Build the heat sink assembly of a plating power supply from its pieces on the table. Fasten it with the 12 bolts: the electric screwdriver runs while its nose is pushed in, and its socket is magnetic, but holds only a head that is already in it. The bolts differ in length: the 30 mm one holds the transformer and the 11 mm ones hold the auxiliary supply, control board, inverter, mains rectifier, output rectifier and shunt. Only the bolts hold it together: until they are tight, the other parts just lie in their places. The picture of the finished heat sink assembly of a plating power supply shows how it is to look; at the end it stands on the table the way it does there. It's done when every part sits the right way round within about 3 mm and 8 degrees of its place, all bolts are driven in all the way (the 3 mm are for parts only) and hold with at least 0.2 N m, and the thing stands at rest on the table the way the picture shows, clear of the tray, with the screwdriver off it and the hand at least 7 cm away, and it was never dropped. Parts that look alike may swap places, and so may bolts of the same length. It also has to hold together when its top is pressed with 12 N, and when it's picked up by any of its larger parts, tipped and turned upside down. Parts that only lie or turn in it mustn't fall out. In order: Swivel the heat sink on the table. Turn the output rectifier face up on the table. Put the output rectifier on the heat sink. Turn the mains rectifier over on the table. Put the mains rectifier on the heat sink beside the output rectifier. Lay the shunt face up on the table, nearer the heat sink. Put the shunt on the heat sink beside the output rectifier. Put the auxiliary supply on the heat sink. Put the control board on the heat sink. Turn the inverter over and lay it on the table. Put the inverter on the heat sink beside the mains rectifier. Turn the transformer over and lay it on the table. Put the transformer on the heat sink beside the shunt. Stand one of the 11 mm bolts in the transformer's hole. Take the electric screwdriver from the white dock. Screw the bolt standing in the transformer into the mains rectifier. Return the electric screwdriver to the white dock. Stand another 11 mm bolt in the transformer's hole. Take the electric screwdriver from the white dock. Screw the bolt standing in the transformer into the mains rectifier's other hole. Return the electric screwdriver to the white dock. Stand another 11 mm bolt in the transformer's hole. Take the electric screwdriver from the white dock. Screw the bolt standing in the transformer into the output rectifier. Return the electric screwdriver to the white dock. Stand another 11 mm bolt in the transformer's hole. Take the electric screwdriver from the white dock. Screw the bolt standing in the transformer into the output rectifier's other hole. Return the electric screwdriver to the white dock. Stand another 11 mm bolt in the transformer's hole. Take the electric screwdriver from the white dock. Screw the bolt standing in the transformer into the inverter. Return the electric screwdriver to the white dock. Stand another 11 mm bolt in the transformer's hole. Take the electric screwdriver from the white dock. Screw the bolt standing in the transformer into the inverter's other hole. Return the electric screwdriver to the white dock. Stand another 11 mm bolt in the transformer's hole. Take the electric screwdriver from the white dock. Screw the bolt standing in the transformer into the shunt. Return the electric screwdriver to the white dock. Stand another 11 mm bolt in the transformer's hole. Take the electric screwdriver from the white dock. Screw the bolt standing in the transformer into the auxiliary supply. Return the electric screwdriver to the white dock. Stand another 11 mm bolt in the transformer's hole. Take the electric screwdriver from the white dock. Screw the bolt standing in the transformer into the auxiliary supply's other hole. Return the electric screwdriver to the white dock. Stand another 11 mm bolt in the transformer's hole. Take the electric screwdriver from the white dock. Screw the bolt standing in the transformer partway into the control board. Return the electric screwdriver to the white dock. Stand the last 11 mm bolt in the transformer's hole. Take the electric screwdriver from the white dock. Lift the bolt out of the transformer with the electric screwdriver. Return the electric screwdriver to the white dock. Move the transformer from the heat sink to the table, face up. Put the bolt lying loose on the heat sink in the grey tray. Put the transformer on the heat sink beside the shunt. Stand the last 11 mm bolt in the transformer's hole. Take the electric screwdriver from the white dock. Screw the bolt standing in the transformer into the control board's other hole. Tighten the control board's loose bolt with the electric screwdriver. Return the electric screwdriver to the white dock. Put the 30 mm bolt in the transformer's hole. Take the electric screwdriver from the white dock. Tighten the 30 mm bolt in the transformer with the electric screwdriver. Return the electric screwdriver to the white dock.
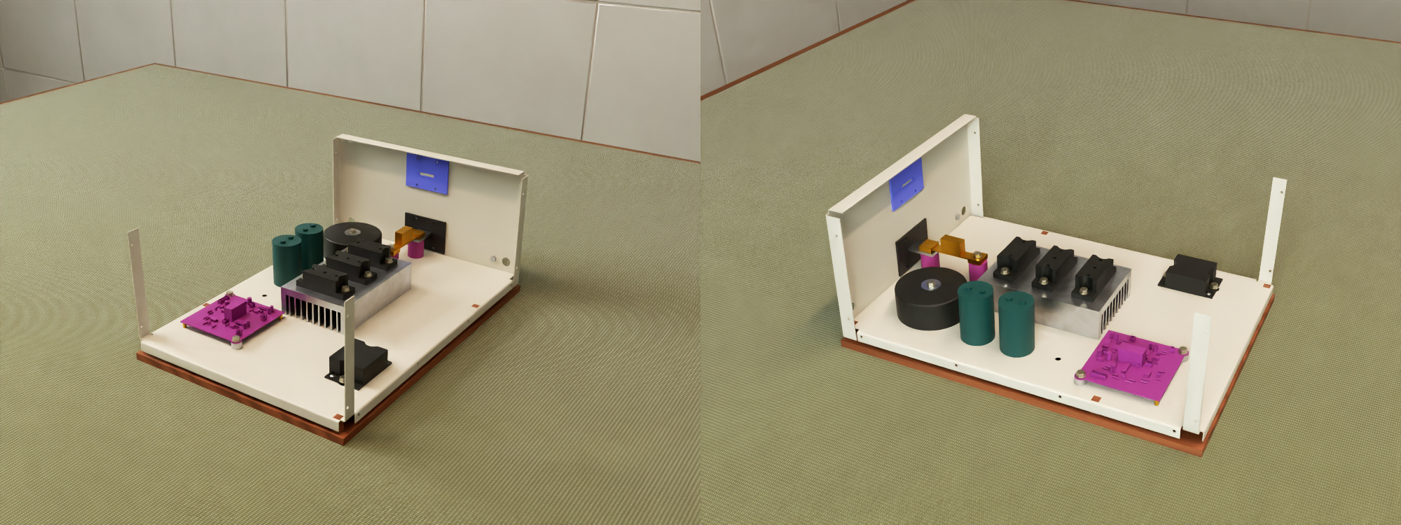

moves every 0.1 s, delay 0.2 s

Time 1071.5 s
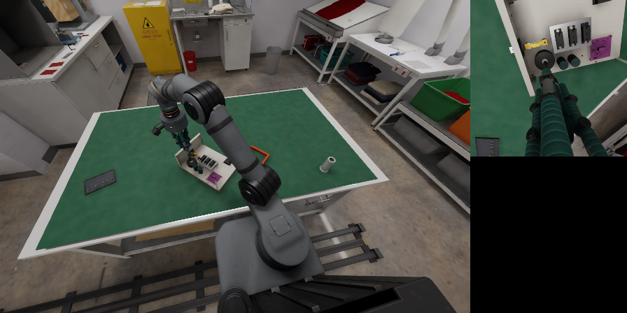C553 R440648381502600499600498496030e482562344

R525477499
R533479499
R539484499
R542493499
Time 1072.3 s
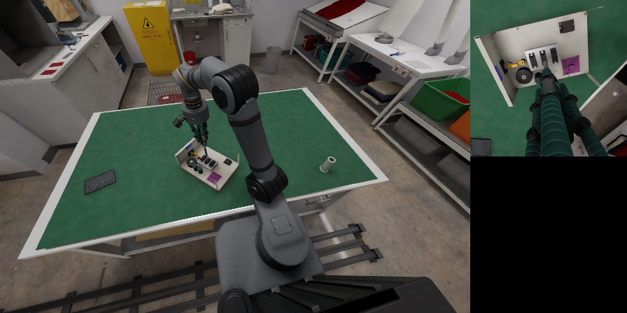C553 R466638380501600500600499496030e501549338

R508507500
R503503500
hold
hold
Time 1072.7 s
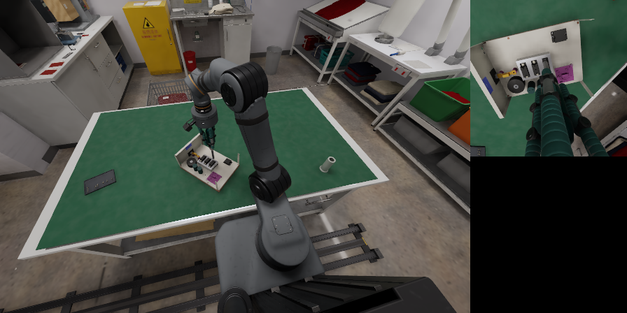C553 R472643380501600499600498496030e507548338

hold
hold
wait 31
R500500500
R500501500
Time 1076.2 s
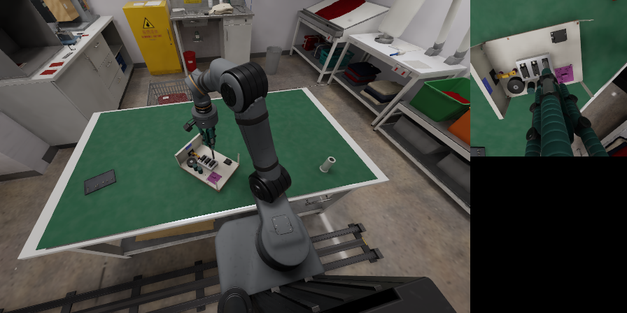C553 R473643380502600499600498496030e507548338

R500502501
R500503501
R500503501
R500503500
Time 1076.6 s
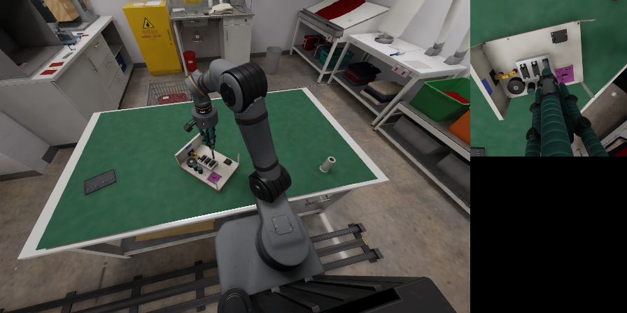C553 R473644381502600499600498496030e506548339

R500502500
hold
R500500500
R500500500
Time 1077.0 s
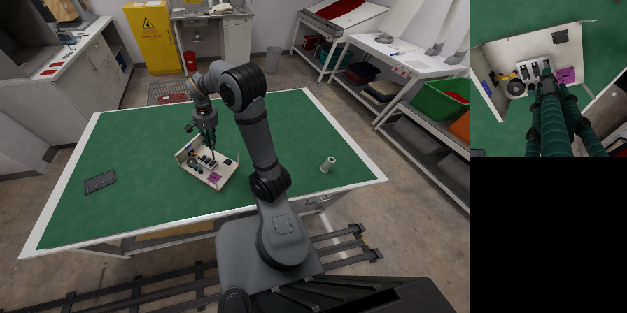C553 R473645381502600499600498496030e506549340

R500500500
R500500500
R500501500
hold
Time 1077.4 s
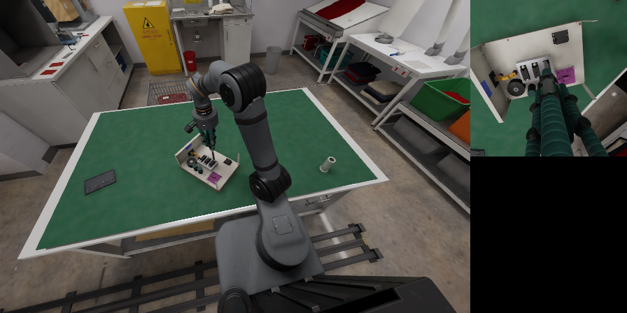C553 R473646381502600499600498496030e506549340

R500500500
R500500500
R500501499
hold
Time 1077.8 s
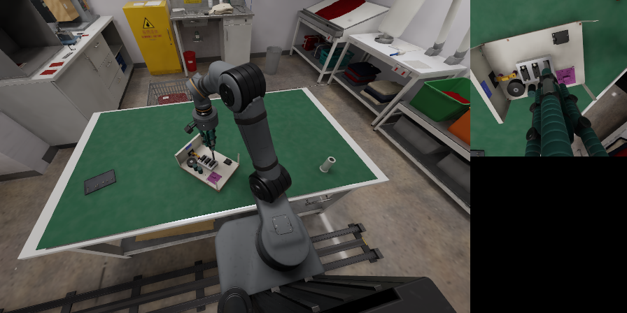C553 R473646381502600499600498496030e506549340

R500499500
hold
hold
hold
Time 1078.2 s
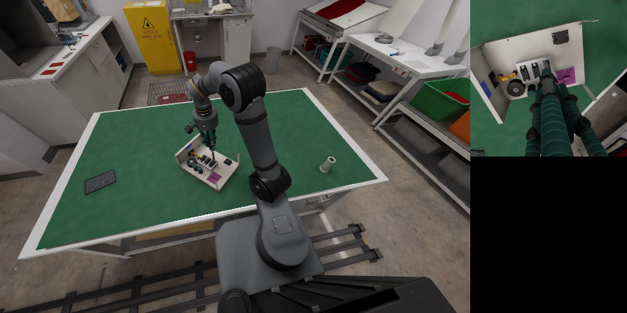C553 R473646381502600499600498496030e506549340

hold
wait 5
R500498499
R500497499
R500498497
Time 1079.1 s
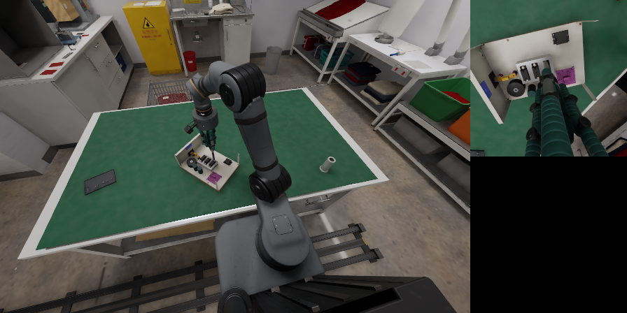C553 R473646381502600499600498496030e506549340

hold
R500499498
R501499499499500500500
hold
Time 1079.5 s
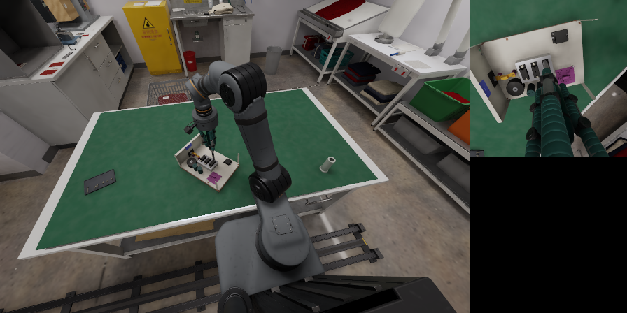C553 R473646380502600499600498496030e506549339

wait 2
R500499500
R500500500
hold
R500500500
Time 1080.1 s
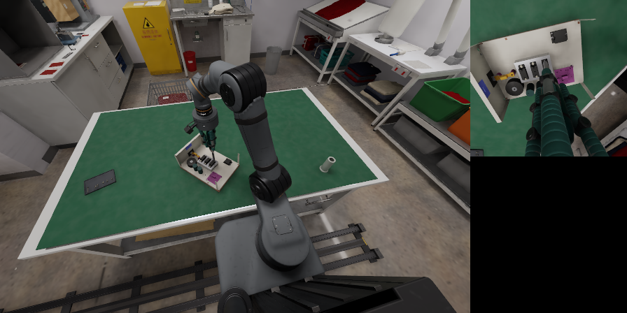C553 R473646380502600498600498496030e506549340

R500500500
R500501500
hold
R500500499
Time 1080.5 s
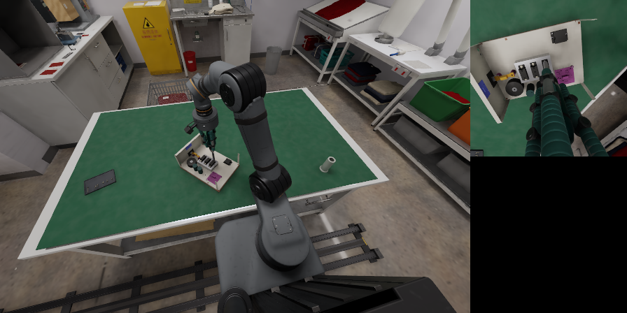C553 R473647380502600498600498496030e506549340

R500500499
R500501499
hold
hold
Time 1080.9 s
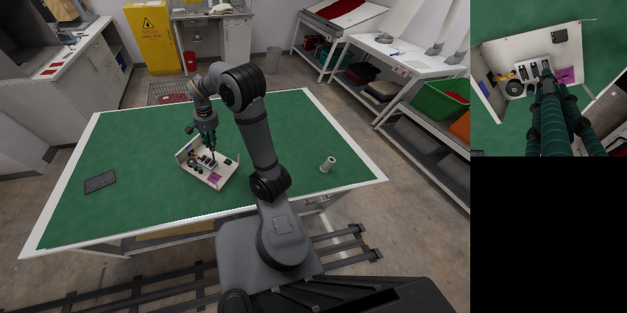C553 R473647380502600499600498496030e506549340

R500499500
hold
hold
hold
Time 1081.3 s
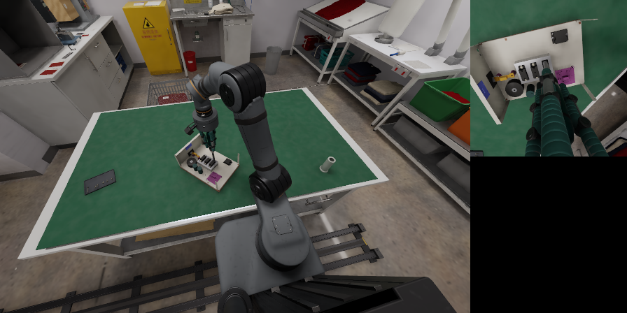C553 R473647380502600499600498496030e506549340

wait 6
R501500500
hold
hold
R500500501
hold
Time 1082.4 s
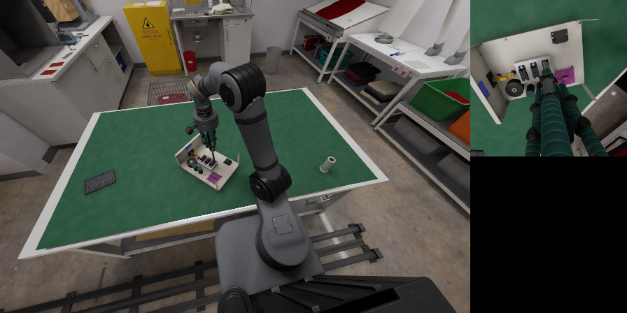C553 R473647380501600499600499496030e506549340

R499500500
hold
R500499498
hold
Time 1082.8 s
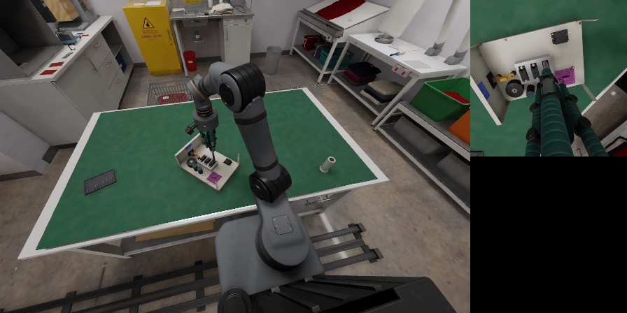C553 R473648380502600498600498496030e506549340

R501499500
hold
R501499501
R500499501
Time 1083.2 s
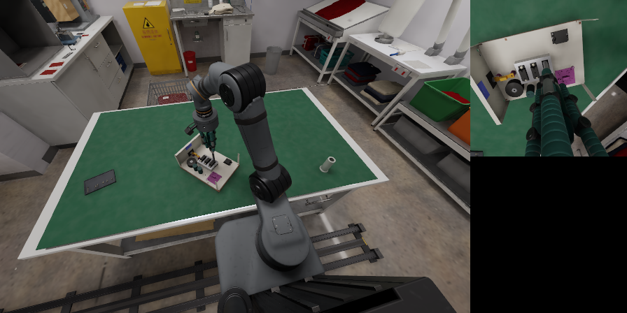C553 R473648380502600499600498496030e506549340

R499499500
hold
R500499498
hold
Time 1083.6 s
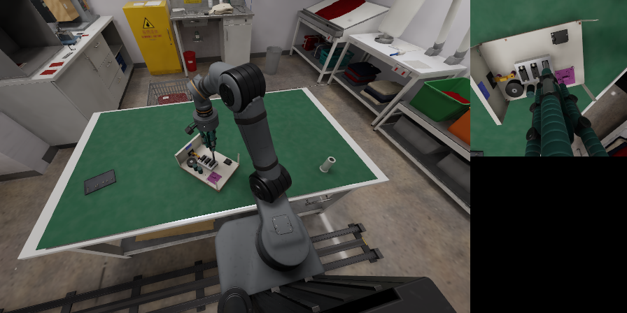C553 R473648380502600498600498496030e506549340

R501499500
hold
R500500501
hold
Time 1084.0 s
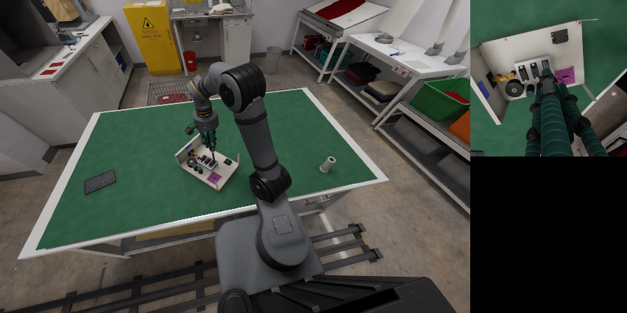C553 R473648380502600499600498496030e506549340

R499499500
R499499499
hold
hold
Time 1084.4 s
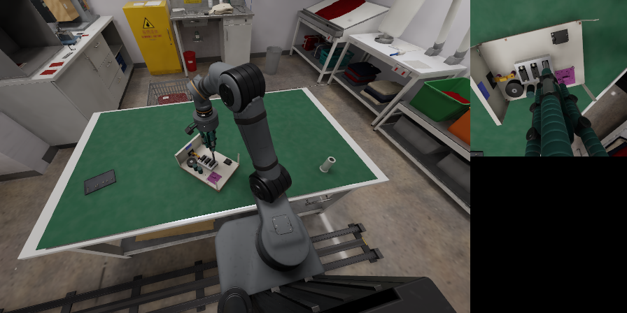C553 R473648380502600498600498496030e506549340

hold
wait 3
R500499500500500501500
R500500500
hold
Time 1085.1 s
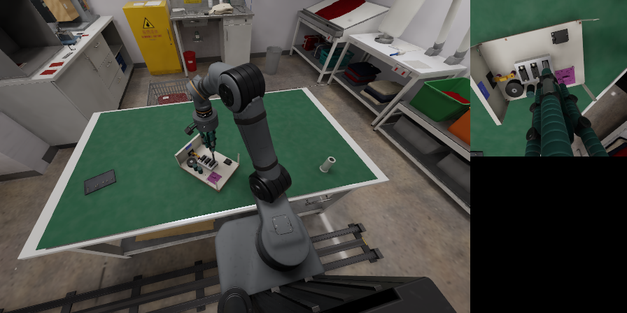C553 R473648380502600499600498496030e505549340

R500500500
R500499500
hold
hold
hold
